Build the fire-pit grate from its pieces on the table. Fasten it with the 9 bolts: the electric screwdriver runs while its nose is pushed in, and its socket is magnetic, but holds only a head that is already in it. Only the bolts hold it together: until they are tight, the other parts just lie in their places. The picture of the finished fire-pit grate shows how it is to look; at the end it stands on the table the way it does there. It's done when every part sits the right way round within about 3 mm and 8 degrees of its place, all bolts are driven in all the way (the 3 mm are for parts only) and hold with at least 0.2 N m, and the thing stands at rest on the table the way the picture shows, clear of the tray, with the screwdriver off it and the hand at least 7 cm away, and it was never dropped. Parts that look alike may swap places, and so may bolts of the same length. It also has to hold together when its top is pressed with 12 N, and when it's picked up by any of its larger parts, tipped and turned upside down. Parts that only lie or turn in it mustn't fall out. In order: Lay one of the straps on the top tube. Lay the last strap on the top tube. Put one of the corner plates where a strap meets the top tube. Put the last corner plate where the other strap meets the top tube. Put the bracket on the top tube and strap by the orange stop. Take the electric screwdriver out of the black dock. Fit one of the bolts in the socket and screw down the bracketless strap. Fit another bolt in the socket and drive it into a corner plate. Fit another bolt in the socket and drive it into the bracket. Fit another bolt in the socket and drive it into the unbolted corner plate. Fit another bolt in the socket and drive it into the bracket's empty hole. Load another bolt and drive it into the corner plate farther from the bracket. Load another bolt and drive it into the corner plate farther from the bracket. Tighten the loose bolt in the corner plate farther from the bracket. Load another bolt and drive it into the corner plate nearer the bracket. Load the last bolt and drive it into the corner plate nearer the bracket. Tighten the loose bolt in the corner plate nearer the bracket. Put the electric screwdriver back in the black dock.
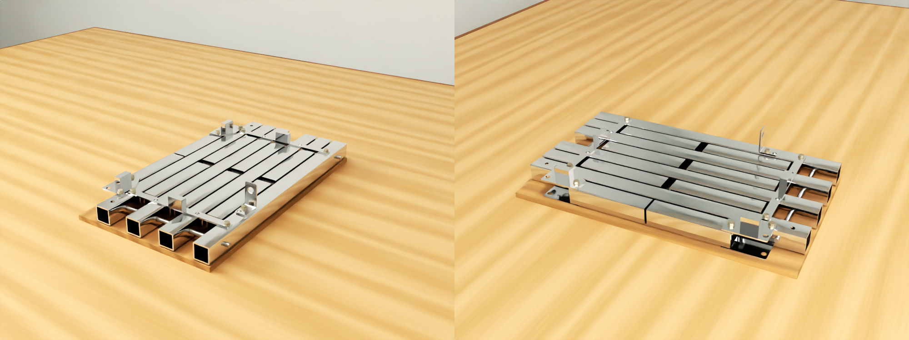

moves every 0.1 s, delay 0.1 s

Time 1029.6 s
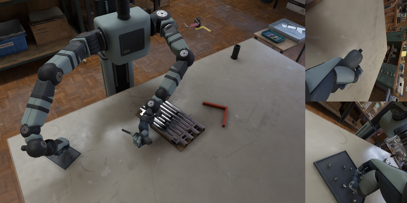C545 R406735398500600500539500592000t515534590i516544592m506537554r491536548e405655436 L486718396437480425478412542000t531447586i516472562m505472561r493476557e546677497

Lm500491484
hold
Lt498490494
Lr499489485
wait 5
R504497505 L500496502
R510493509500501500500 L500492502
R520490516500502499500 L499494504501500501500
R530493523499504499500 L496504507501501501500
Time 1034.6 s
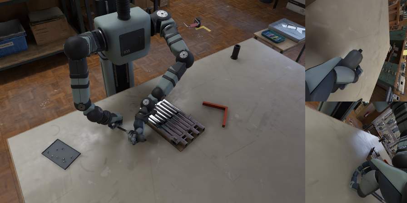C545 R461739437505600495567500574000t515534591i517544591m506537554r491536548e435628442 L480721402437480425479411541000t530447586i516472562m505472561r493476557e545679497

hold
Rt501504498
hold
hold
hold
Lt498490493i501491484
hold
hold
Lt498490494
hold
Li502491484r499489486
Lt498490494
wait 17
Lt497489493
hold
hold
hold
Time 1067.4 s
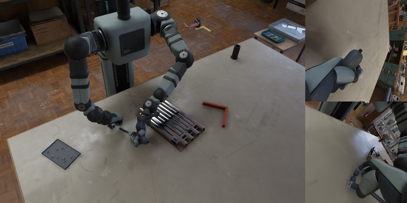C545 R461739437505600495567500574000t518531590i517548591m506537554r491536548e435628442 L482721400437480425479411541000t530447586i516472562m505473561r493476557e545679497

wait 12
Lr500489486
hold
hold
hold
hold
Ri500501502 Lr499489486
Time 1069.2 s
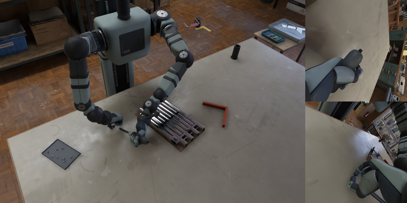C545 R461739437505600495567500574000t518531590i517548591m506537554r491536548e435628442 L482721400437480425479411541000t530447586i516472562m505473561r493476557e545679497

hold
hold
hold
hold
Ri500502501
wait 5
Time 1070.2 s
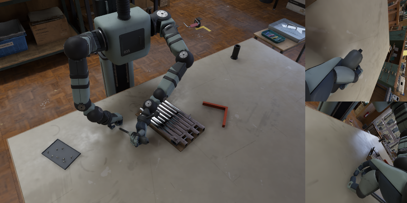C545 R461739437505600495567500574000t518531590i517548591m506537554r491536548e435628442 L482721400437480425479411541000t530447586i516472562m505473561r493476557e545680497

hold
Li501491484
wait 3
Lt499490494
Ri499502501
Lr499489485
hold
Li502491483
Ri500501501
hold
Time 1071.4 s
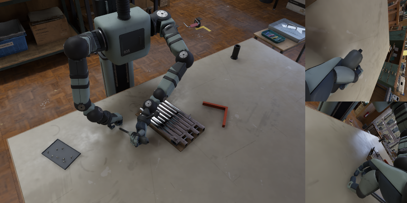C545 R461739437505600495567500574000t518531590i516548591m506537554r491536548e435628442 L482721400437480425479411541000t530447587i516472562m505473561r493476557e545679497

hold
hold
Lt497490494
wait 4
Lt498490493
hold
Ri501501502
hold
hold
hold
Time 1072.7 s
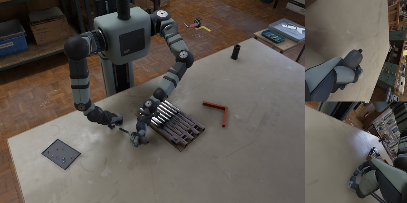C545 R461739437505600495567500574000t518531590i517548592m506537554r491536548e435628442 L482721400437480425479411541000t530447586i516472562m505473561r493476557e545679497

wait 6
Ri499502501
hold
hold
hold
hold
Lr498489486
hold
hold
Lr499489486
hold
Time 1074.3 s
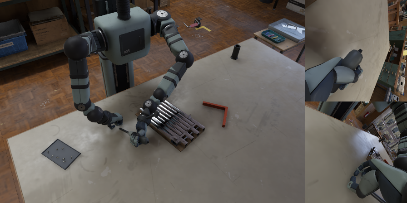C545 R461739437505600495567500574000t518531590i517548591m506537554r491536548e435628442 L482721400437480425479411541000t530447586i516472562m505473561r492476557e545679497

hold
hold
hold
Lr500489486
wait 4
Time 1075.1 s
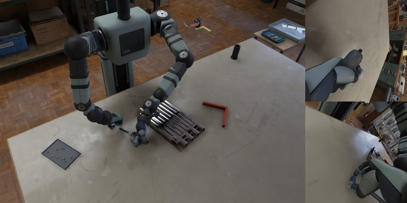C545 R461739437505600495567500574000t518531590i517548591m506537554r491536548e435628442 L482721400437480425479411541000t530447586i516472562m505473561r493476557e545679497

hold
Ri500501501
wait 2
R497495500500502500500 L504494499
R493484498499504501500 L511485494499500499500i502491483
R483479492499510501500t499500501i499501500m500500502r500499502 L516475499496501497500
R470483485498518502500t498499500m500500505r500499504 L517467514493503494500
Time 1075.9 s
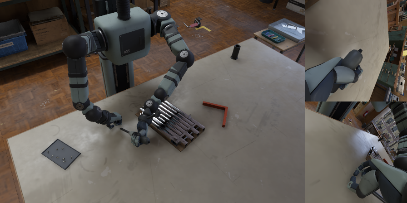C545 R459735436504600494570501571000t518531590i517549592m506537554r491536548e431624444 L485718398437480425479412542000t530447586i516472562m505473561r493476557e548676498

R461489479498525502500t498497500i499503499m500499506r500498505 L517465529490504491500
R459493477499529502500t498497500m499500505r500499505 L514466538486504489500
R460495477499530502500i499502500m499500504r500499504 L513469543483505487500
R461495478500531501500r500500503 L514471546482506486500
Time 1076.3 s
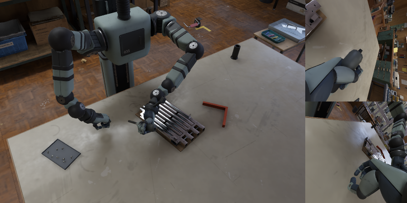C545 R443731426499600492591504541003t516528590i515551591m505537560r491534553e416621447 L491704410430477432470424557000t530447586i516472562m505473561r493476557e562666505

R462494478500531500500t499499500 L516472547480506485500e530490526
R462494478501531500500e470502508 L515473547479507485500
R461494478501530499500 L514476548479507484500
R461494478502529498500 L514480550479507484500
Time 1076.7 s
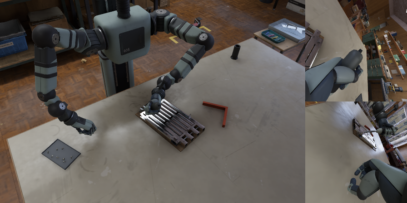C545 R424729415496600495600504491004t515527590i515552592m505537562r491534555e403621451 L498693432418477448462454580000t530447586i516472562m505473561r493476557e574663517

R462493478502526497500 L514481551479507485500
R463496479502522497500 L513487554480507485500
R468499482501517498500 L513490553481506486500m501491485
R474502486501513499500 L513491550483506487500
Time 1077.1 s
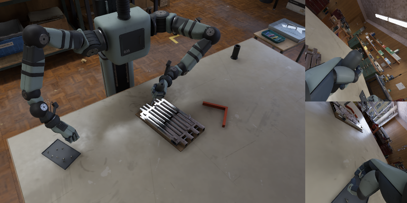C545 R409728406499600499592500460004t514527590i515552592m505537562r491534555e392625454 L503686454410483461463487592000t530447586i516472562m505473561r493476557e583663531

R482506490501508499500m500500501 L512494546486505490500r499489486
R491510495500504500500 L511497541488504492500
R497510499 L508504533491503494500
L506512524495503496500
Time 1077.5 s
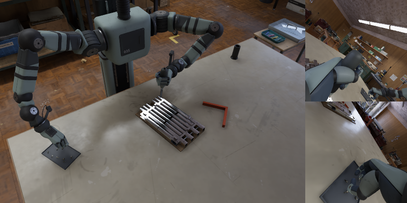C545 R404731403500600500588500453004t514527590i515552592m505536562r491534555e389629453 L507685469406488467466506594000t531447586i516472562m505473561r493476557e588664545

L504517514497502497500t497490494
L502516507m500491485
L501512503
L500505502
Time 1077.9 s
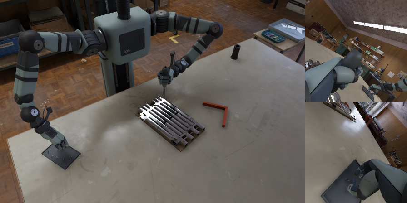C545 R404732403499600500588501453004t514527590i515552592m505536562r491534555e389629453 L509692474405490470469510594000t530447587i516472562m505473561r493476557e589668547

hold
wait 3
L500499501t498490494
hold
hold
